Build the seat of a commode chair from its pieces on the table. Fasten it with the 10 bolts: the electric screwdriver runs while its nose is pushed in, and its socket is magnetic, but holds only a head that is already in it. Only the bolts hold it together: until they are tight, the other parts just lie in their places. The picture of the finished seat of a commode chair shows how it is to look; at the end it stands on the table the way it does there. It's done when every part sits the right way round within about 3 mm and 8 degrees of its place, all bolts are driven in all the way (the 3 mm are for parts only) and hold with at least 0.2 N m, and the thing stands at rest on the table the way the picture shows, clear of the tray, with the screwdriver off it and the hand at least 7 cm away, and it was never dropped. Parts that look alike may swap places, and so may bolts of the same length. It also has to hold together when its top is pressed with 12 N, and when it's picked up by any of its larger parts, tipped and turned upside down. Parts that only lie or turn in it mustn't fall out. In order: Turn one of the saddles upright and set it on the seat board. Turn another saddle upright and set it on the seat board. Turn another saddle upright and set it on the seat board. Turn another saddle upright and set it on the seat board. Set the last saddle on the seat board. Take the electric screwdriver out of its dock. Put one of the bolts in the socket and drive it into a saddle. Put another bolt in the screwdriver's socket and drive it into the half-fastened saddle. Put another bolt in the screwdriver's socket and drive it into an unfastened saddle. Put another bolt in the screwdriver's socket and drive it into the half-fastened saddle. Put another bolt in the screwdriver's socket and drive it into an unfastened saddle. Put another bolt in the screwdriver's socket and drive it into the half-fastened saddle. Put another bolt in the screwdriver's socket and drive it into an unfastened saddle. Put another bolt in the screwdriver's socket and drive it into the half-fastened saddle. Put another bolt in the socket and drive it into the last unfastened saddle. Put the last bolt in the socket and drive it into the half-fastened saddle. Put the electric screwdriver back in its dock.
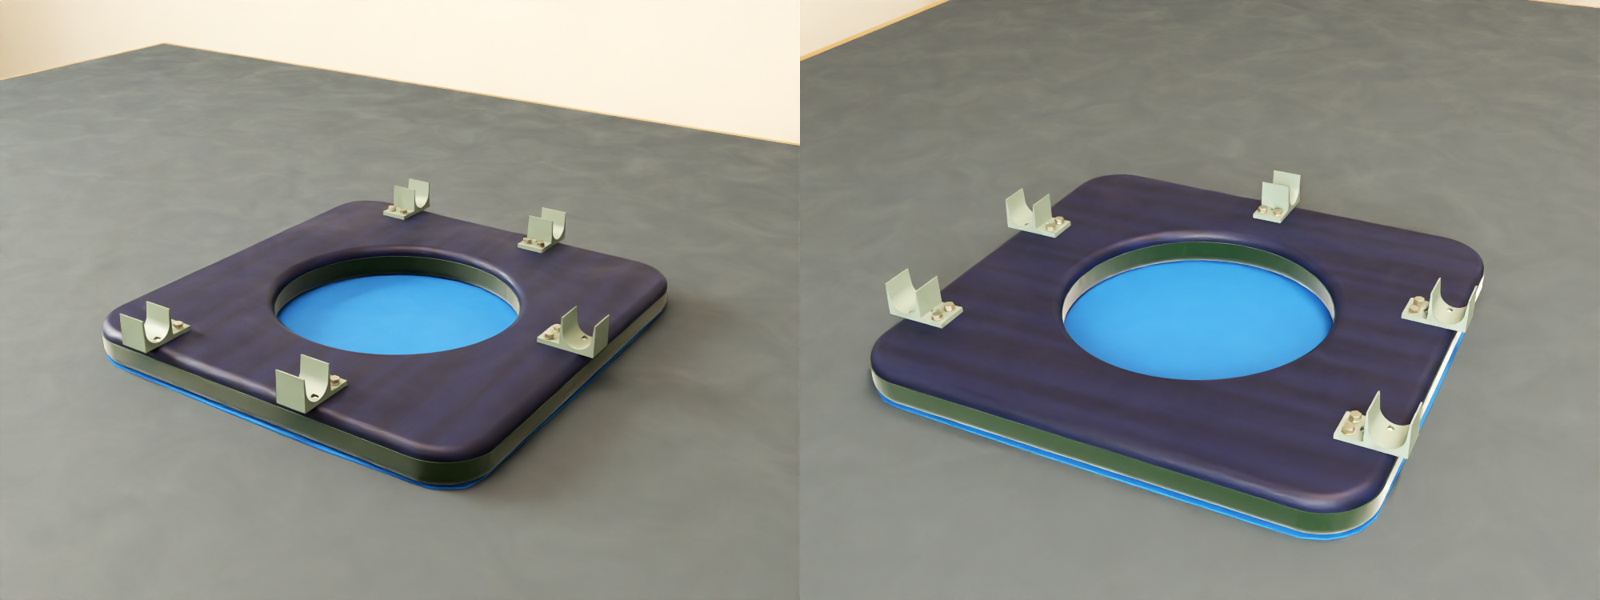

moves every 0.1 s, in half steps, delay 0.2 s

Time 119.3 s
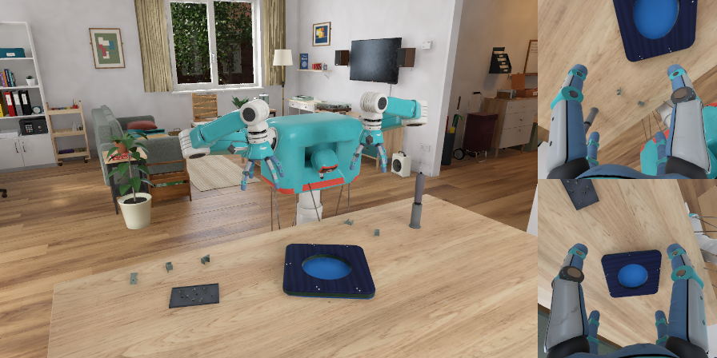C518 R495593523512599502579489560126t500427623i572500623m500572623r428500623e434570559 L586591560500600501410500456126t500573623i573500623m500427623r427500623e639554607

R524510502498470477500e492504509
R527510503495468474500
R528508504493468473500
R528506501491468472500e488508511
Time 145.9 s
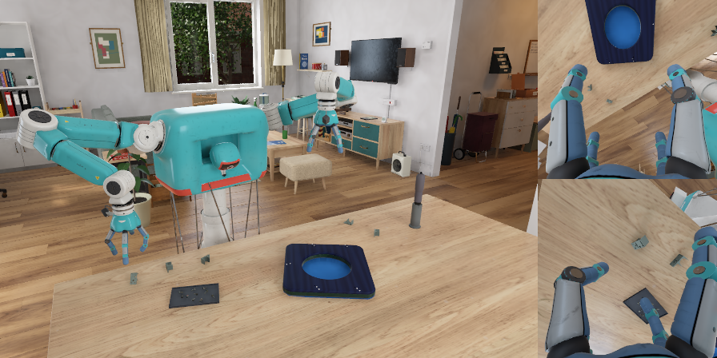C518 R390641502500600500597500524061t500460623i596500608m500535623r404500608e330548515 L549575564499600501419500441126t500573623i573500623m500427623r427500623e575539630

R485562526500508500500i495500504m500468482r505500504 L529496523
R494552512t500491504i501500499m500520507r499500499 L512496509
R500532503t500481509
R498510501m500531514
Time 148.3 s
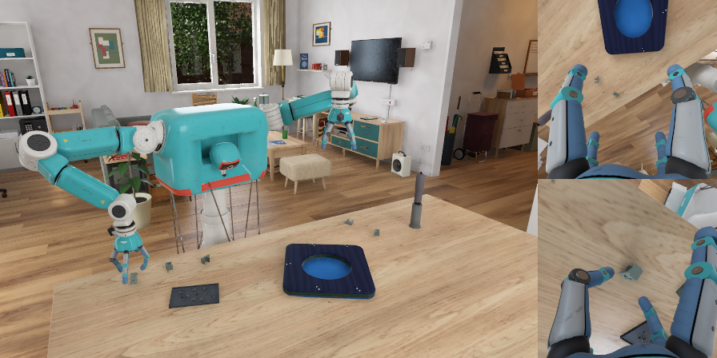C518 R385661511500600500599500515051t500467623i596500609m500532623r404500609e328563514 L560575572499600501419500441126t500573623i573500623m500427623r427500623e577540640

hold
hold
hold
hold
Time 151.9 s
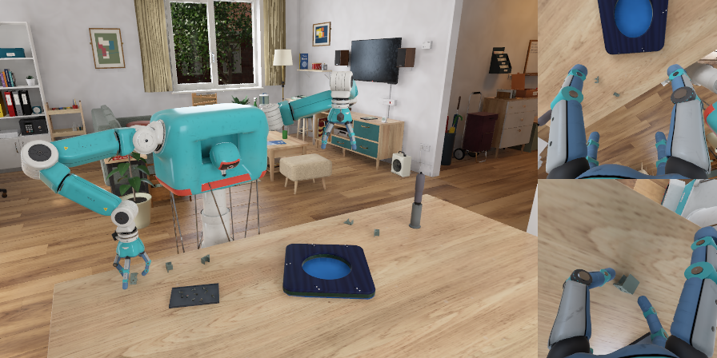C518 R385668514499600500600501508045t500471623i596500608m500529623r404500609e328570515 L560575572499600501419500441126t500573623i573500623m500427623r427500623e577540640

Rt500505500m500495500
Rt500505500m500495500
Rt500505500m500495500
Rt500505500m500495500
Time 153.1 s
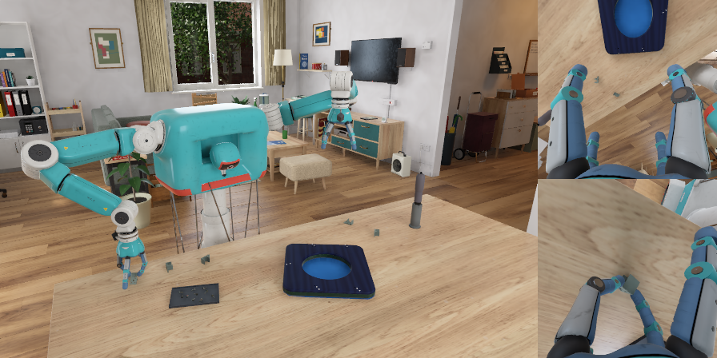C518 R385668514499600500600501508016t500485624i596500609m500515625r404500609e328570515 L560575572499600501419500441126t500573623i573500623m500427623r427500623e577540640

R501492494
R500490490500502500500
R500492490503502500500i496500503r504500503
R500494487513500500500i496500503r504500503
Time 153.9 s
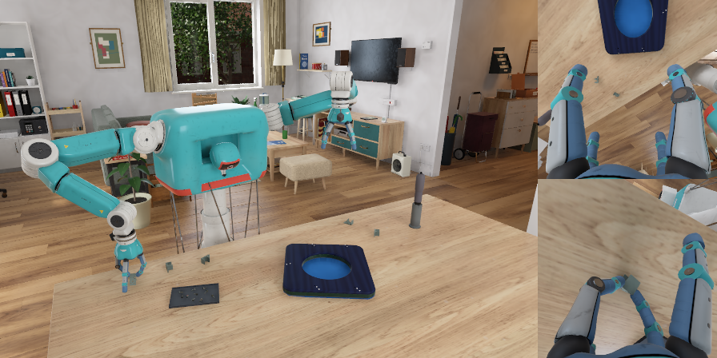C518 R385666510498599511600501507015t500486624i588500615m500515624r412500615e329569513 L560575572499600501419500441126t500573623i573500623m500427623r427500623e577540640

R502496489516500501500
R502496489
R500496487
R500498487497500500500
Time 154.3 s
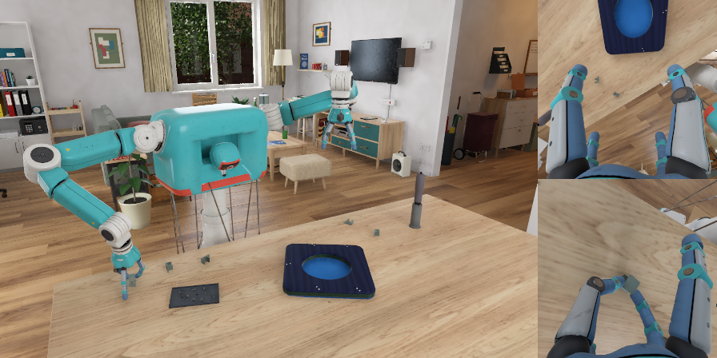C518 R386666508497595532600500507015t500486624i587500616m500515624r413500616e332572510 L560575572499600501419500441126t500573623i573500623m500427623r427500623e577540640

R499500488494500499500
R500502490494500499500
R500502490493500500500
R500504490492500499500
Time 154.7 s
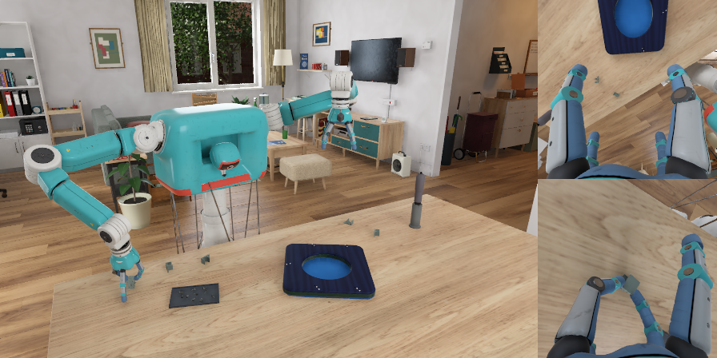C518 R386666505498595530600500507015t500486624i587500616m500515624r413500616e333573510 L560575572499600501419500441126t500573623i573500623m500427623r427500623e577540640

R500506493490500500500
R500506493490500500500
R500508493489500498500
R498508494486500498500
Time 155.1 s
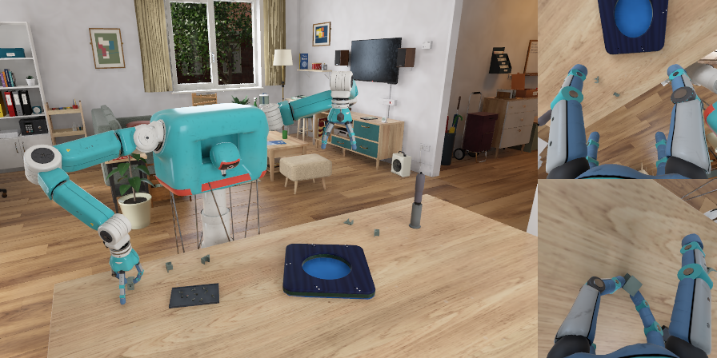C518 R386667502498597524600500507014t500487623i587500616m500514623r413500616e333573510 L560575572499600501419500441126t500573623i573500623m500427623r427500623e577540640

R500510493484500499500
R500512493489500498500
R500512493494500499500
hold
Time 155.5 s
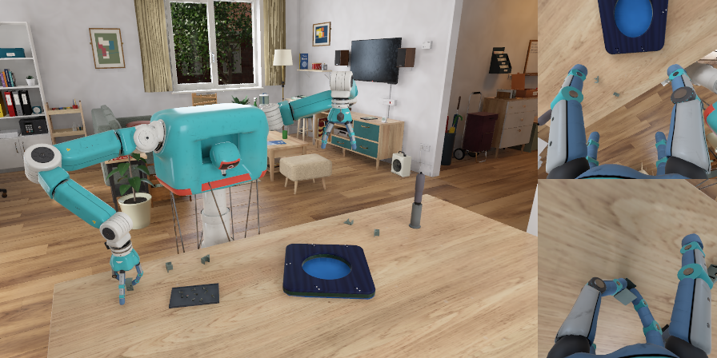C518 R387668501499599514600500508007t500490622i587500616m500510622r413500616e332572511 L560574573499600501419500441126t500573623i573500623m500427623r427500623e577540640

hold
hold
hold
hold
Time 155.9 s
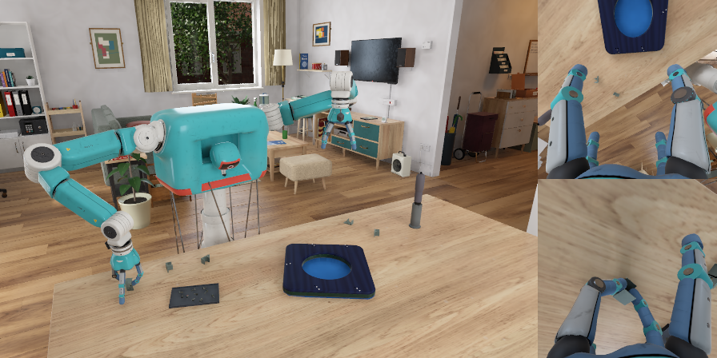C518 R387668501498599513600501507007t500490622i587500616m500510622r413500616e332572511 L561575573499600501419500441126t500573623i573500623m500427623r427500623e577540640

Rt500498500i501500499m500501500r499500499
Rt500488502i505500496m500511502r495500496
Rt500480502i508500493m500520502r492500493
Rt500478503i508500494m500523503r492500494
Rt500477504m500516501
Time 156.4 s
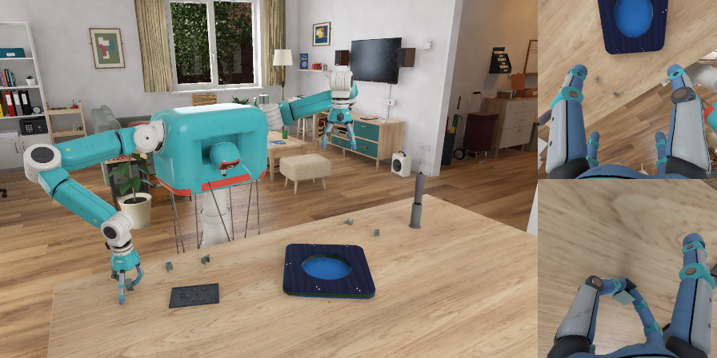C518 R387669500499599513600501507018t500486620i591500613m500517622r409500613e332573511 L561575573499600501419500441126t500573623i573500623m500427623r427500623e577540640

Rt500486501i503500498m500508500r497500498 L498496501
Rt500497500
Rt500502500
R498482501
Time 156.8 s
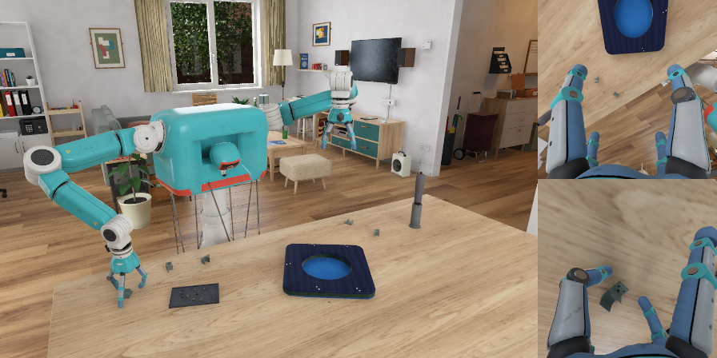C518 R387670500499599513600500507056t500463623i596500608m500532623r404500608e332574511 L560574572499600501419500441126t500573623i573500623m500427623r427500623e577540641

R498460501
R498452501498480497500t500501500
R500456503495452494500
R499470506497434492500
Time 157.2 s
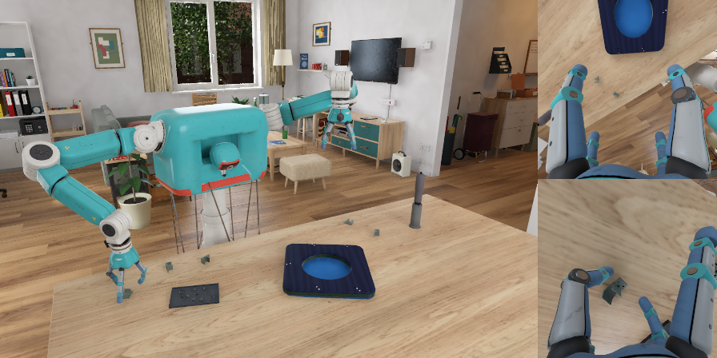C518 R386665500499599512600500510053t500467623i596500608m500533623r404500608e331570511 L560575572499600501419500441126t500573623i573500623m500427623r427500623e577540641

R499484506497424492500
R499492506494422492500
R500496507492422493500
R499498508494422495500
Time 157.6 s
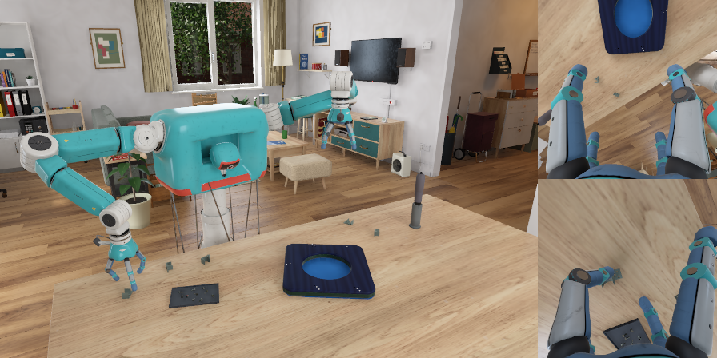C518 R386660501499600509582496558052t500467623i596500608m500533623r404500608e331564512 L560575572499600501419500441126t500573623i573500623m500427623r427500623e577540641

R499498508494422495500
R499500506495426496500
R499500506494432499500
R499498506494442499500
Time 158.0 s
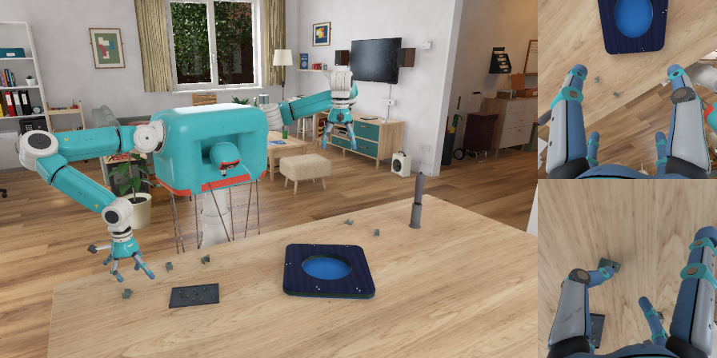C518 R386660502500600503528497596052t500467623i596500608m500533623r404500608e330562512 L560575572499600501419500441126t500573623i573500623m500427623r427500623e577540641

R498498504496454498500
R500498503499472498500
R500498503500490500500
hold
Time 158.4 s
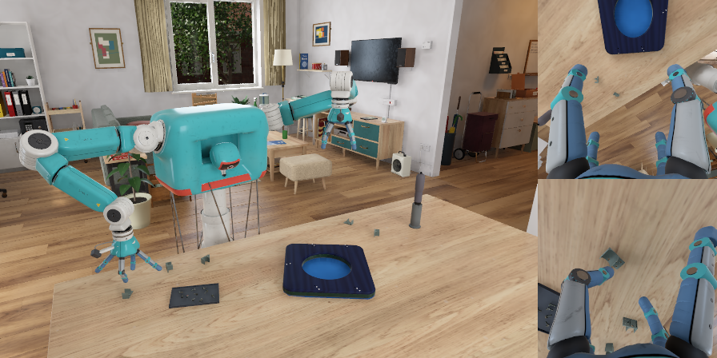C518 R386661503500600500493500600052t500467623i596500608m500533623r404500608e330562512 L560575572499600501419500441126t500573623i573500623m500427623r427500623e577540641

hold
hold
hold
hold
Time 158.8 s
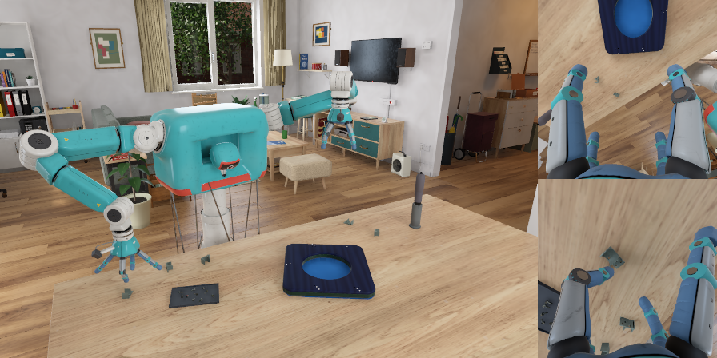C518 R386661503500600500493500600052t500467623i596500608m500533623r404500608e330562512 L560575572499600501419500441126t500573623i573500623m500427623r427500623e577540641

hold
hold
hold
hold
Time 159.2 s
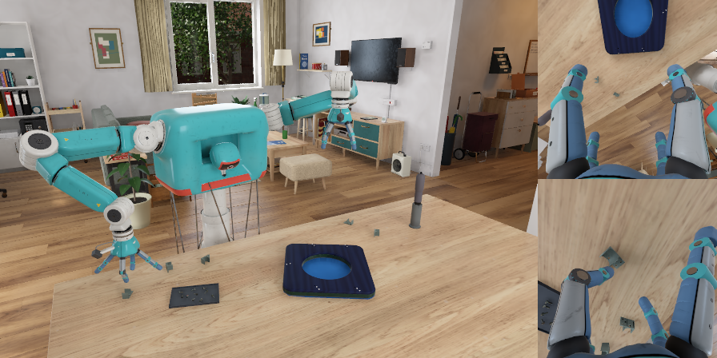C518 R386661503500600500493500600052t500467623i596500608m500533623r404500608e330562512 L560575572499600501419500441126t500573623i573500623m500427623r427500623e577540641

hold
hold
hold
hold
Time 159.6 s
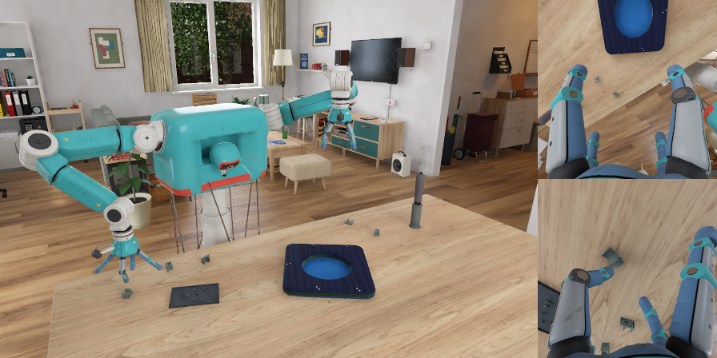C518 R386661503500600500493500600052t500467623i596500608m500533623r404500608e330562512 L560575572499600501419500441126t500573623i573500623m500427623r427500623e577540641

hold
hold
hold
hold
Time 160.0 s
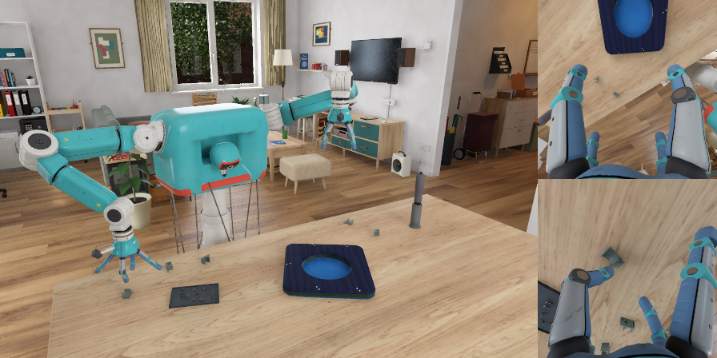C518 R386661503500600500493500600052t500467623i596500608m500533623r404500608e330562512 L560575572499600501419500441126t500573623i573500623m500427623r427500623e577540641

hold
hold
hold
hold
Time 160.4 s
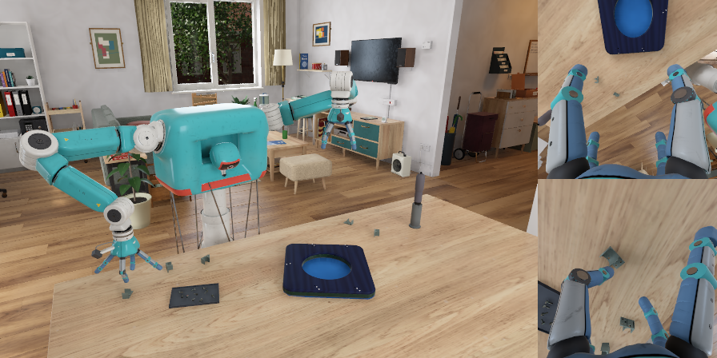C518 R386661503500600500493500600052t500467623i596500608m500533623r404500608e330562512 L560575572499600501419500441126t500573623i573500623m500427623r427500623e577540641

hold
hold
hold
hold
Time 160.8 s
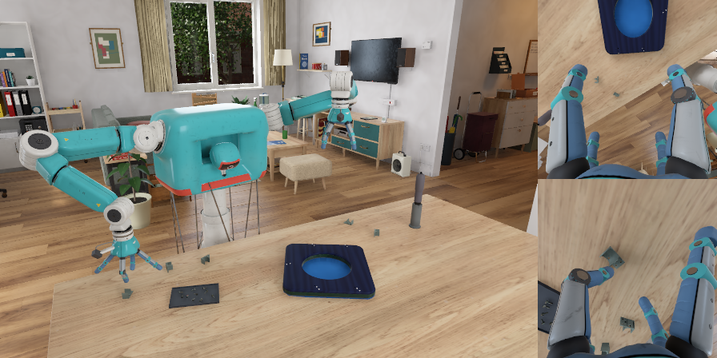C518 R386661503500600500493500600052t500467623i596500608m500533623r404500608e330562512 L560575572499600501419500441126t500573623i573500623m500427623r427500623e577540641

hold
hold
hold
hold
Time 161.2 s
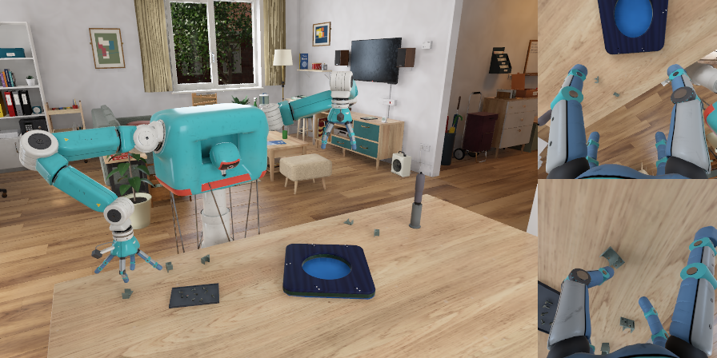C518 R386661503500600500493500600052t500467623i596500608m500533623r404500608e330562512 L560575572499600501419500441126t500573623i573500623m500427623r427500623e577540641

hold
hold
hold
R500496500
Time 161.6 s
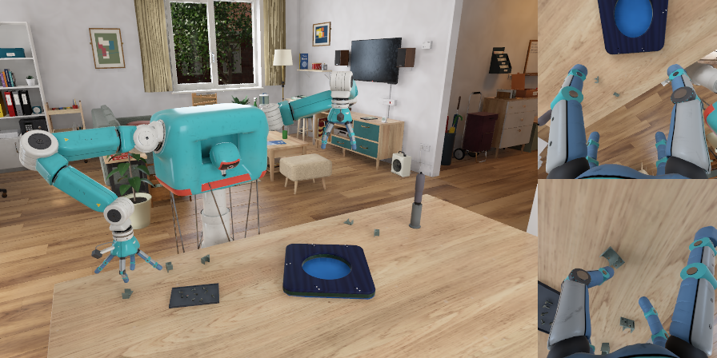C518 R386661503500600500493500600052t500467623i596500608m500533623r404500608e330562512 L560575572499600501419500441126t500573623i573500623m500427623r427500623e577540641

R499502486500504500500
R499510466500508500500
R501518454500510500500
R502522456499510498500
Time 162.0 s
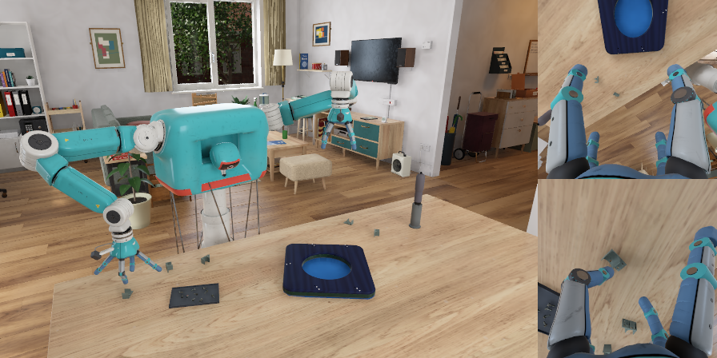C518 R386662500500600501496499600052t500467623i596500608m500533623r404500608e331564512 L560575572499600501419500441126t500573623i573500623m500427623r427500623e577540641

R500522470499508498500
R499522486498504501500
R499520496498502501500
R500514500
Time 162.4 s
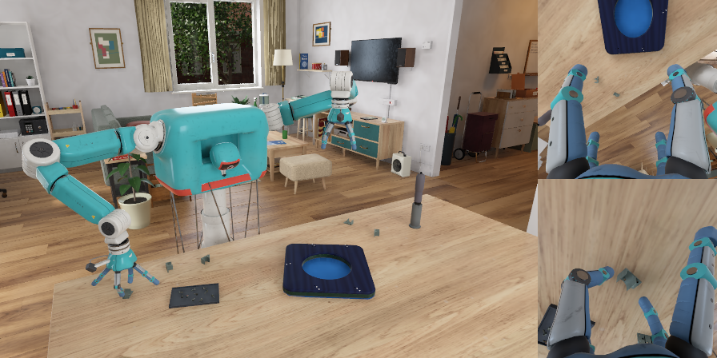C518 R386667493500600500501500600052t500467623i596500608m500533623r404500608e332568510 L560575572499600501419500441126t500573623i573500623m500427623r427500623e577540641

R498508501
hold
hold
hold
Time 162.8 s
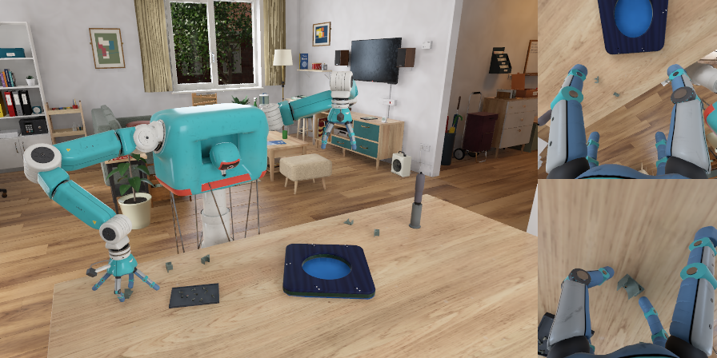C518 R386671492500600500502500600052t500467623i596500608m500533623r404500608e332572510 L560575572499600501419500441126t500573623i573500623m500427623r427500623e577540641

hold
hold
hold
hold
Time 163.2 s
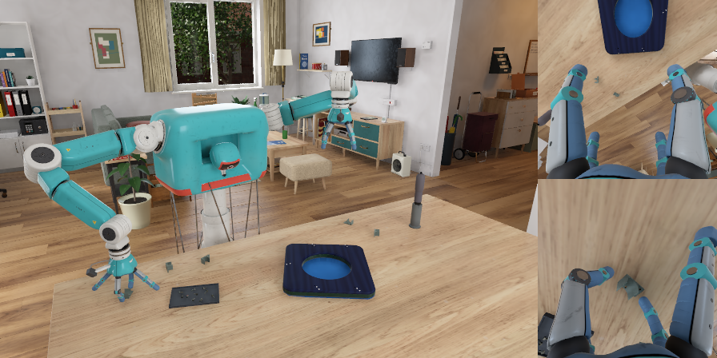C518 R386671492500600500502500600052t500467623i596500608m500533623r404500608e332572510 L560575572499600501419500441126t500573623i573500623m500427623r427500623e577540641

hold
hold
hold
hold
hold
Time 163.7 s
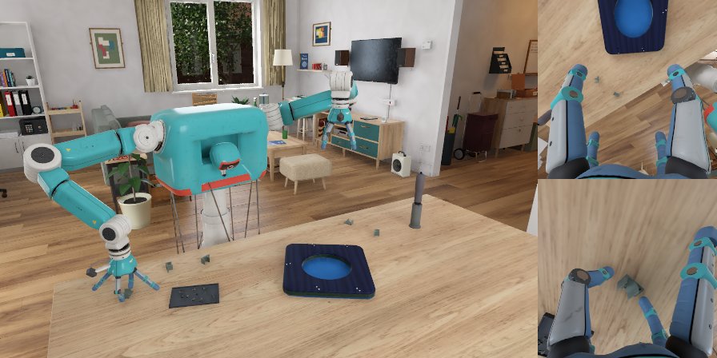C518 R386670492500600500502500600052t500467623i596500608m500533623r404500608e332572510 L560575572499600501419500441126t500573623i573500623m500427623r427500623e577540641

hold
Rt500504500m500496500
Rt500506500m500495500
Rm500495500
Rt500506500m500495500
Rt500506500m500495500
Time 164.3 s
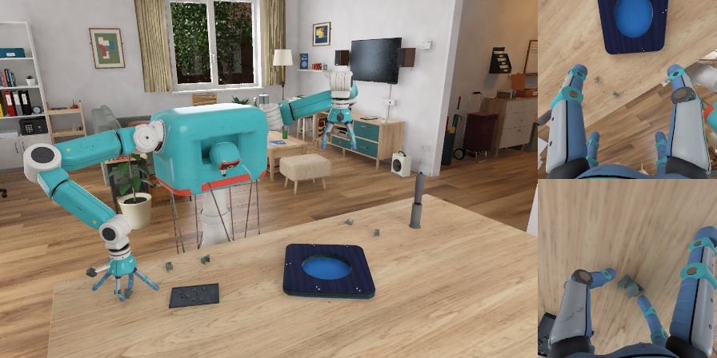C518 R386670492500600500502500600045t500471623i596500608m500530623r404500608e332572510 L560575572499600501419500441126t500573623i573500623m500427623r427500623e577540641

Rt500506500m500495500
Rt500506500m500495500
Rt500506500m500495500
Rt500506500m500495500
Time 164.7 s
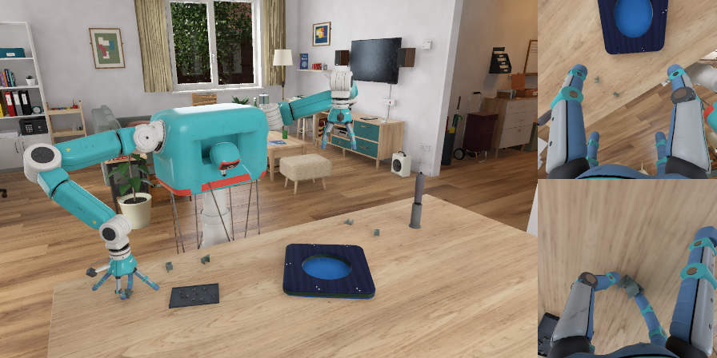C518 R386670492500600500502500600033t500478623i596500608m500524623r404500608e332572510 L560575572499600501419500441126t500573623i573500623m500427623r427500623e577540641

Rt500506500m500494500
Rt500506500m500494500
Rt500506500m500494500
Rt500503498m500496498
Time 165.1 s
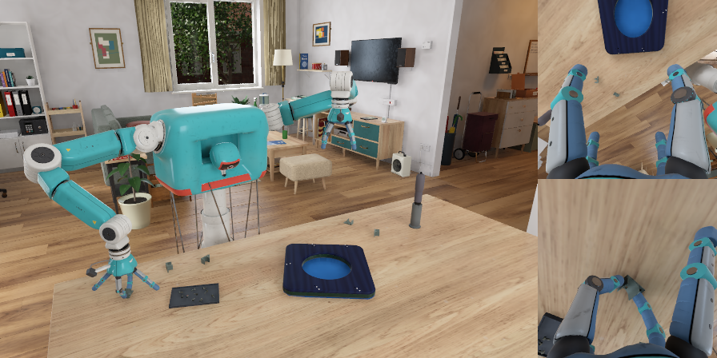C518 R386670492500600500502500600021t500485624i596500608m500519624r404500608e332572510 L560575572499600501419500441126t500573623i573500623m500427623r427500623e577540641

Rt500506496i498500502m500491495r502500502
Rt500507495i495500505m500488493r505500505
Ri493500505m500489495r507500505
Rt500508496i494500505m500489495r506500505
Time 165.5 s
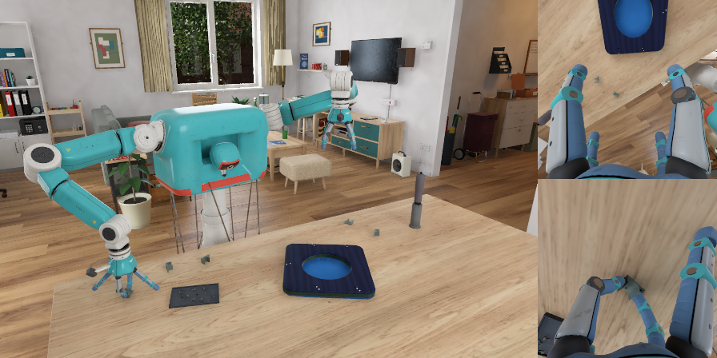C518 R386670492500600500502500600018t500486623i596500609m500518623r404500609e332572510 L560575572499600501419500441126t500573623i573500623m500427623r427500623e577540641

Ri495500504r505500504
Ri494500504r506500504
hold
hold
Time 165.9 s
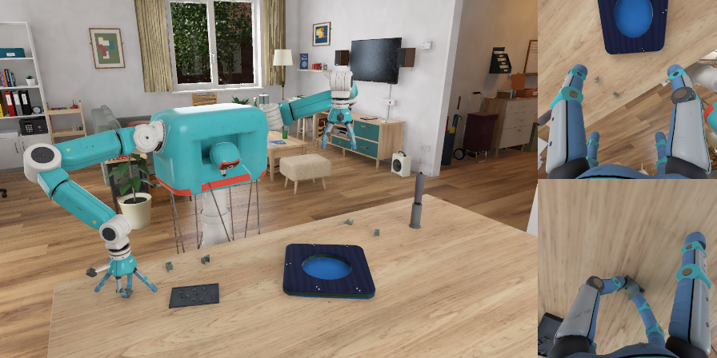C518 R386671492500600500502500600017t500486623i589500615m500517623r411500615e332572510 L560575572499600501419500441126t500573623i573500623m500427623r427500623e577540641

Ri495500503r505500503
Ri494500503r506500503
hold
Ri496500502
Ri496500502r504500502
